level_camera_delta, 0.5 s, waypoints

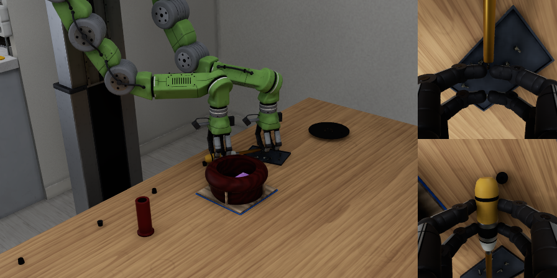R 1 841 1619, -1 100 -1, -28 1 96, 22, tips 18 -19 145, 18 19 145, -18 19 145, -18 -19 145. L 170 854 1668, 0 100 0, -27 0 96, 2, tips 18 10 130, 18 -9 130, -18 -8 129, -18 8 129. Base. Camera 883, -2 43 90, 100 4 0

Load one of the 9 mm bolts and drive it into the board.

R487499495500501499486t501528486i499460476m499460476r499539477 L500500500500500500501t500499500i500499501m500498501r500502501 B500500500
